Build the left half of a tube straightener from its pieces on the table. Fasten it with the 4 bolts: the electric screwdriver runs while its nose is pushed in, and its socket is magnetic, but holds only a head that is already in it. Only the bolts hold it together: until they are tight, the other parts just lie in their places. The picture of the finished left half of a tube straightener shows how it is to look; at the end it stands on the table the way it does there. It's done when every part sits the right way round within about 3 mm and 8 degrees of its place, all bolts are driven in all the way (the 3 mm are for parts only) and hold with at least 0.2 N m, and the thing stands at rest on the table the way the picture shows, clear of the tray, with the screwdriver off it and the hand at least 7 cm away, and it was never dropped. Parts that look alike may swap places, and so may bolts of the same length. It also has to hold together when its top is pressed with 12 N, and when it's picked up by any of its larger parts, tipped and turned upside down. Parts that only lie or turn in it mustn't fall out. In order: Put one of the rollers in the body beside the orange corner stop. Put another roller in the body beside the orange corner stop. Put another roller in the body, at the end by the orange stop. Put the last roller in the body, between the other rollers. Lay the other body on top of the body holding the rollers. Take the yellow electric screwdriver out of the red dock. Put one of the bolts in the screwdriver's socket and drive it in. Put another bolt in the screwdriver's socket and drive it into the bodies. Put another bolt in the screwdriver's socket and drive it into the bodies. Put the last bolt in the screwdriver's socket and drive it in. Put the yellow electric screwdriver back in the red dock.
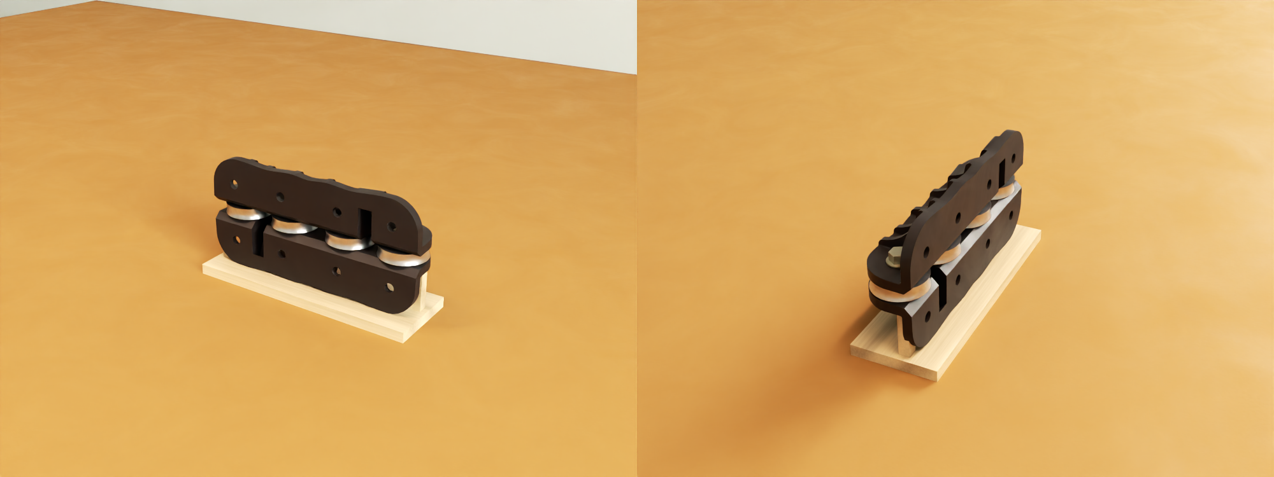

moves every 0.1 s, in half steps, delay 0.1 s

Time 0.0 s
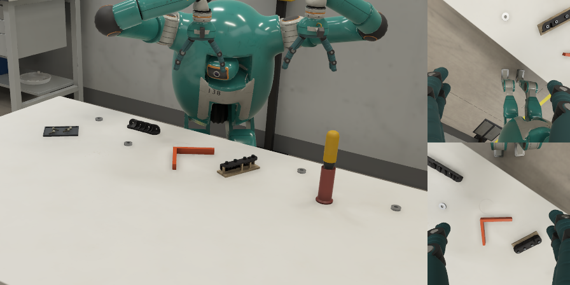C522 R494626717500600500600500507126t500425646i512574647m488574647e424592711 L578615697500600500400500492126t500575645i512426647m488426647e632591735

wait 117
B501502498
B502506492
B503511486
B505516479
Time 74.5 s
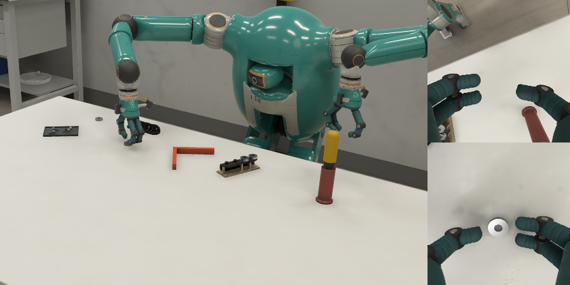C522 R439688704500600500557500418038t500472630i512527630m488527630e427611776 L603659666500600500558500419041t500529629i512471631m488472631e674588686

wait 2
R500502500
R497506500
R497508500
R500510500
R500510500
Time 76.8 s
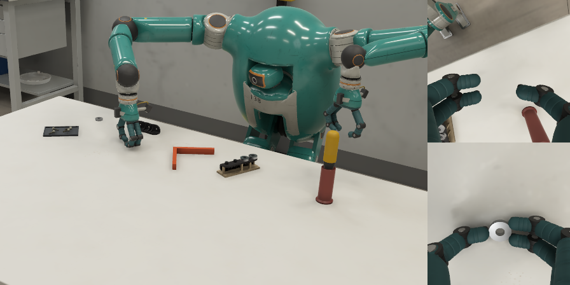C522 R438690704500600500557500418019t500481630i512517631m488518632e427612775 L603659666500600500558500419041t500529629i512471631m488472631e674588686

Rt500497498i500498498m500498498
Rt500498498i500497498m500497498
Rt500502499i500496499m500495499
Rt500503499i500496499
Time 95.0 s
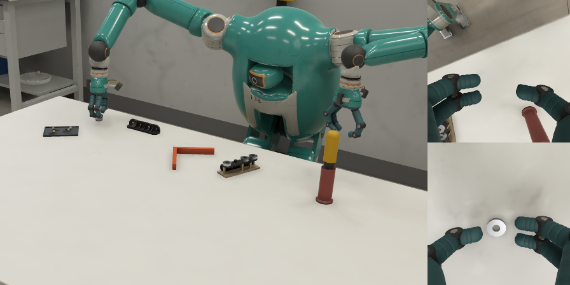C522 R406686756500600500484500401038t500472630i512526631m488527631e435587812 L603659666500600500558500419041t500529629i512471631m488472631e674588686

R493510505
R495508503
hold
hold
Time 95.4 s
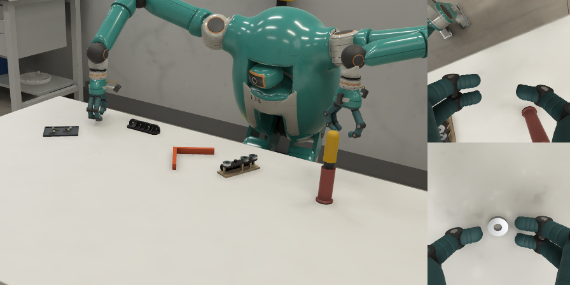C522 R405688757500600500484500401038t500472630i512526631m488527631e434587812 L603659666500600500558500419041t500529629i512471631m488472631e674588686

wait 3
R498502499
R498504499
R499508502
R500510503
R500510503
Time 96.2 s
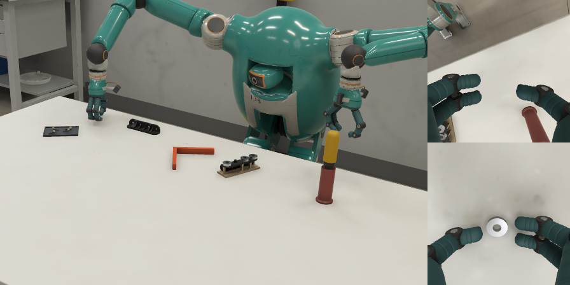C522 R405689757500600500484500401038t500472630i512526631m488527631e434588811 L603659666500600500558500419041t500529629i512471631m488472631e674588686

R500510503
R500510500
R500510500
R500500500
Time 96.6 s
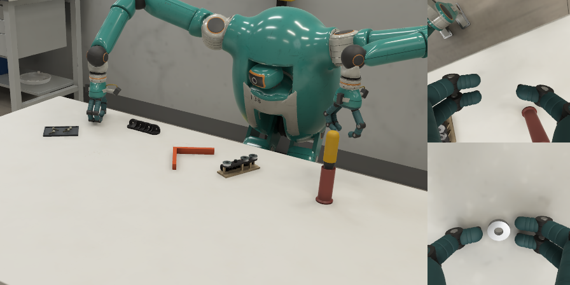C522 R405691757500600500484500401037t500472630i512526630m488526630e433589811 L603659666500600500558500419041t500529629i512471631m488472631e674588686

hold
Ri500501500
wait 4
Rt500501500i500499500m500499500
Rt500510500i500491500m500491500
R500498500t500512500i500488500m500488500
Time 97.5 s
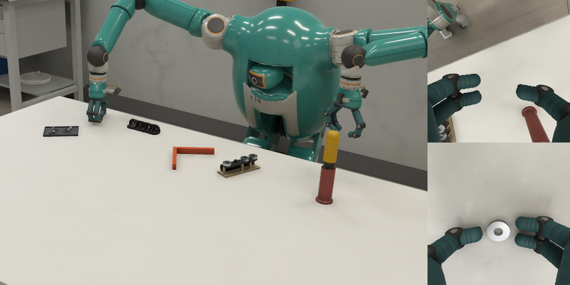C522 R405691757500600500484500401037t500473630i512527630m488526631e434589811 L603659666500600500558500419041t500529629i512471631m488472631e674588686

Ri500488500m500488500
Rt500507500i500495500m500495500
Rt500495499i500500499m500500499
Rt500497498i500498498m500498498
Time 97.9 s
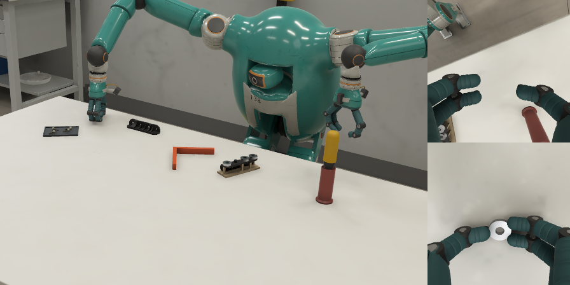C522 R405690757500600500484500401019t500482631i512518632m488518632e434589811 L603659666500600500558500419041t500529629i512471631m488472631e674588686

Rt500499497m500497497
Rt500503499i500496499m500495499
Rt500503499
Ri500496499
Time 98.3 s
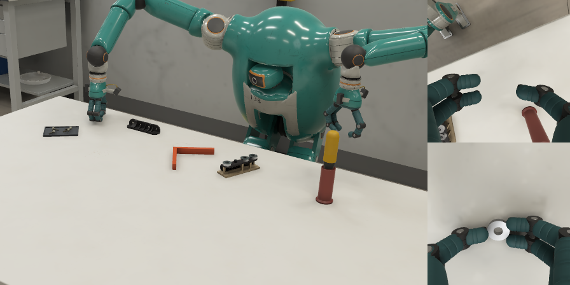C522 R405691757500600500484500401020t500479629i512516630m488516630e434589811 L603659666500600500558500419041t500529629i512471631m488472631e674588686

Rt500503499m500496499
hold
Rm500496498
Rt500503499
R500494500
R501484498
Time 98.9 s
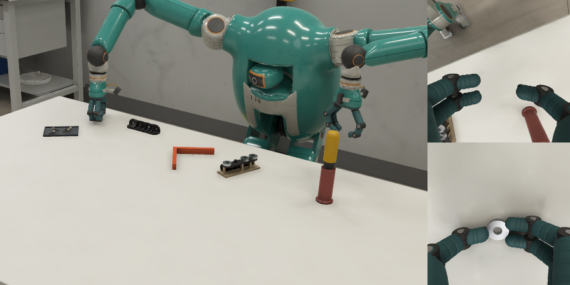C522 R405690757500600500484500401019t500480629i512516630m488515631e434588811 L603659666500600500558500419041t500529629i512471631m488472631e674588686

R508466493498500499500
R517452485496496499500
R534444474496492499500t500504499
R550444463494490498500
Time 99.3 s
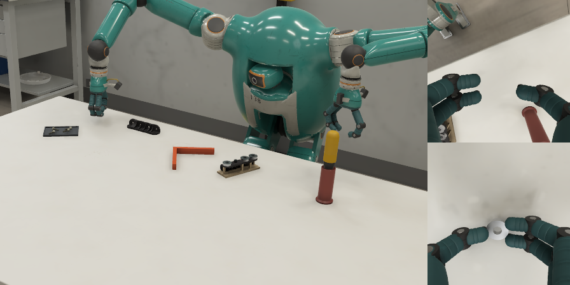C522 R408682755500600499485499401019t500479629i512515630m488515630e436584814 L603659666500600500558500419041t500529629i512471631m488472631e674588686

R560452451491488498500
R566464440491486498500
R574476434490484497500
R579486430490484497500
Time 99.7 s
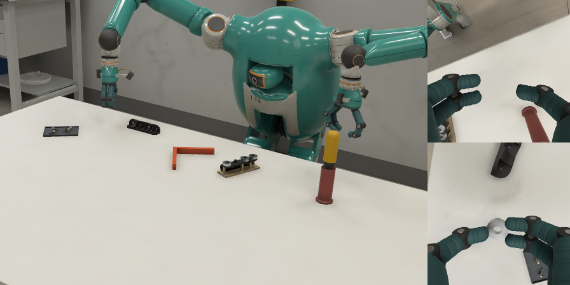C522 R421673744502600493495493400018t500480630i512515630m488515630e436584814 L603659666500600500558500419041t500529629i512471631m488472631e674588686

R583492429490484497500
R586496428490484497500
R584500431490484497500t500504498
R584504434490484497500i500497499
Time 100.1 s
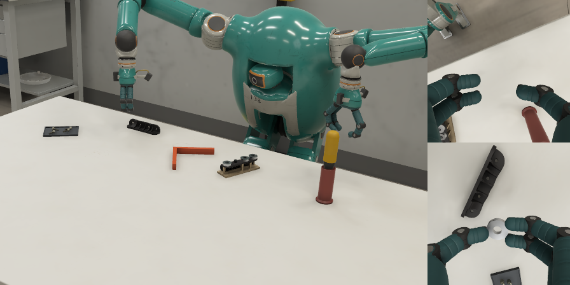C522 R439671729505599486507485401018t500480630i512515630m488515630e432590806 L603659666500600500558500419041t500529629i512471631m488472631e674588686

R584506434490484497500
R582504433490486497500e479542437
R584504434490486497500 Le500500500
R584504434490484497500e488542426
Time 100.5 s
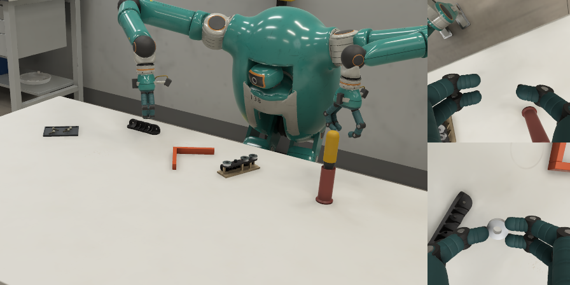C522 R457672714509597479517478404018t500480630i512515630m488515630e427600793 L603658666500600500558500419041t500529629i512471631m488472631e674587686

R588506432490484497500
R589496425488484498500
R588500427490484497500
R583494429488484498500
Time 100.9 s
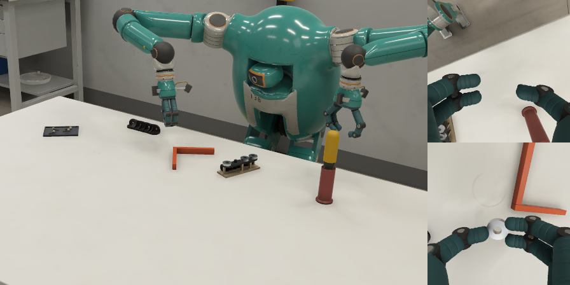C522 R477673699513596474528471409018t500480630i512515630m488515630e427610773 L603659666500600500558500419041t500529629i512471631m488472631e674587686

R582498433488484498500e520532411
R583502436490484497500
R583502436490484497500
R584498434488484498500
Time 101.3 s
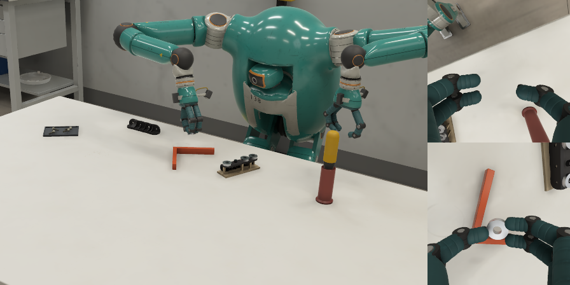C522 R495672684519593468538464415018t500480630i512515630m488515630e433617754 L603659666500600500558500419041t500529629i512471631m488472631e674588686

R584500431488484498500
R582504430490486497500e550520422
R578508435490486497500
R572512443491488498500
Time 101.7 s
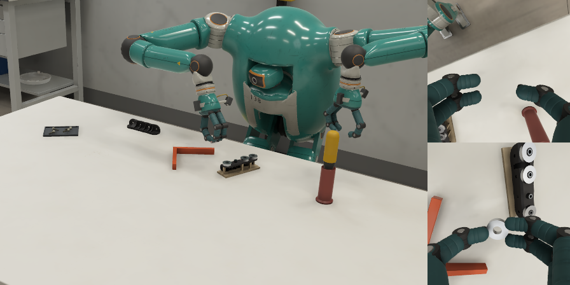C522 R513673669524590464547457423018t500480630i512515630m488515630e444622737 L603658666500600500558500419041t500529629i512471631m488472631e674588686

R555514457493492499500
R537512471494494498500
R518512484
R508512493t500504497
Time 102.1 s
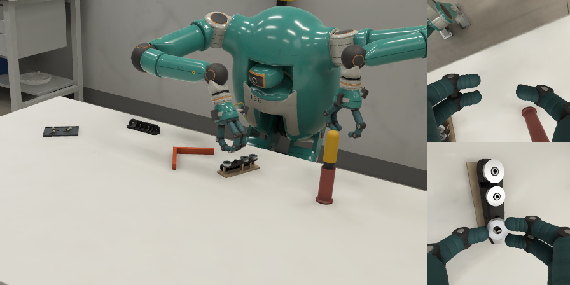C522 R524675661527588462551453428018t500480630i512515630m488515630e450626731 L603659666500600500558500419041t500529629i512471631m488472631e674588686

R500508497
R498506499
R500504500t500504498m500497499
hold
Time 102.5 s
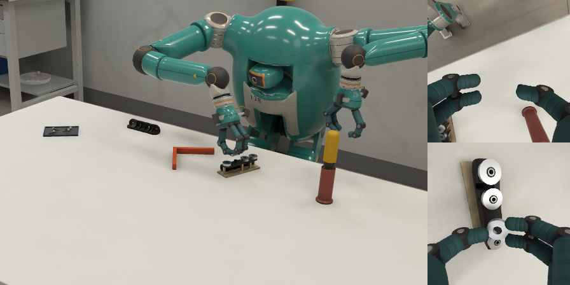C522 R524677660527588461551453428018t500480629i512515631m488515630e450627730 L603659666500600500558500419041t500529629i512471631m488472631e674588686

hold
R500500500
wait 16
R500502500502500501500
R498504499503500503500
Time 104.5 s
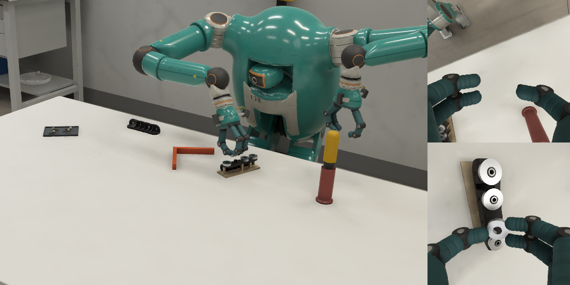C522 R524677660527588461551453428018t500480629i512515631m488515631e451627730 L603659666500600500558500419041t500529629i512471631m488472631e674588686

R500504497506500502500
R500506500507500503500
R498506499506498502500
R498506499504498501500
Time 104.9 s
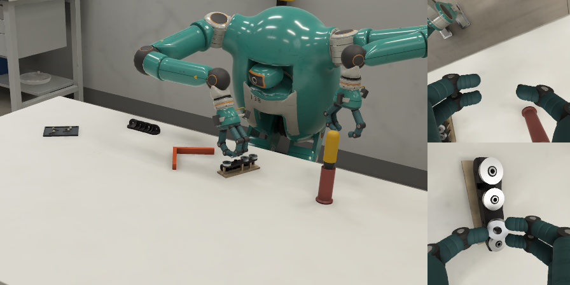C522 R524678660525590465552457426018t500480629i512515631m488515631e452626729 L603659666500600500558500419041t500529629i512471631m488472631e674588686

R500506497
R501506498i500498499
R501504498t500502499i500499499m500499499
R501502498502500501500t500501500i500499500m500499500
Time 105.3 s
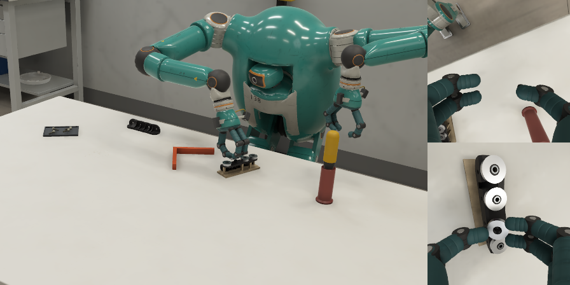C522 R524680660525591467552458426018t500480629i512515631m488515631e453627728 L603659666500600500558500419041t500529629i512471631m488472631e674588686

R501500498503500503500
R501498498505500504500
R501498498508500506500
R503500497512500510500
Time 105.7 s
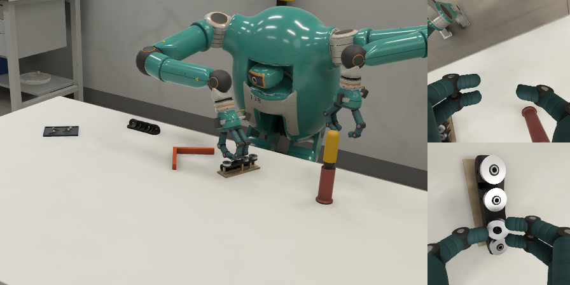C522 R524680659523592469553461425019t500479630i512515631m488515631e455626726 L603659666500600500558500419041t500529629i512471631m488472631e674588686

R504500495516500513500
R504500495517502514500
R503500497520500514500
R503500497521500515500
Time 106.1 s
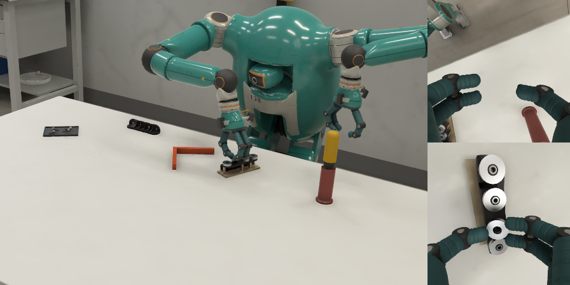C522 R524680659515597481556476421018t500479630i512515631m488515631e462622720 L603659666500600500558500419041t500529629i512471631m488472631e674588686

R501500496520500516500t500501499
R501502496520500516500
R503502497520500516500
R501502498520500516500t500502499i500500499m500501499
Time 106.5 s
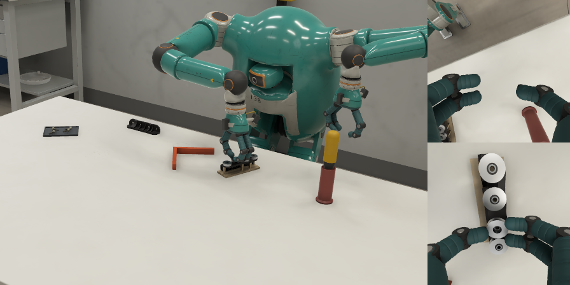C522 R524680658503600496557495418018t500479629i512515631m488515631e472619714 L603659666500600500558500419041t500529629i512471631m488472631e674588686

R501502498518500512500
R501502498514500511500m500501500
R502504501508500506500
R500504500500500500500
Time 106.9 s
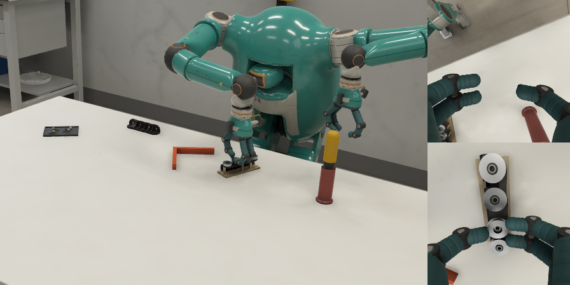C522 R524681659494599509557510419018t500480629i512516630m488515630e479618710 L603659666500600500558500419041t500529629i512471631m488472631e674588686

R500504500
hold
hold
hold
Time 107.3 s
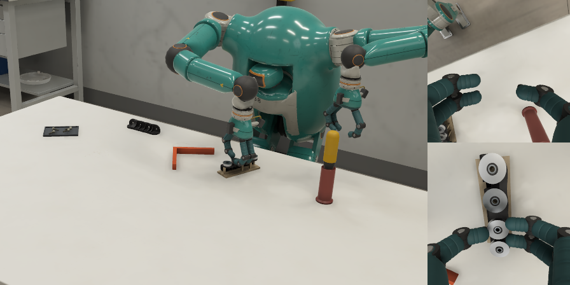C522 R524681659495600508557509419019t500480629i512516630m488516631e479619710 L603659666500600500558500419041t500529629i512471631m488472631e674588686

hold
Rt500499500i500503500m500502500
Rt500490501i500513500m500511500
Rt500486501i500514501m500513500
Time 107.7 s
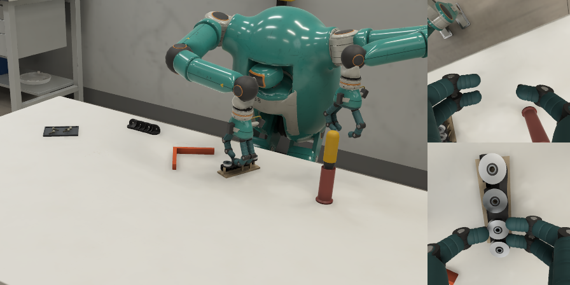C522 R524681659495600508557509419024t500478629i512519630m488518631e479619710 L603659666500600500558500419041t500529629i512471631m488472631e674588686

Rt500490500i500510500m500510500
Rt500497500i500504500
Rt500501500
Rt500502500
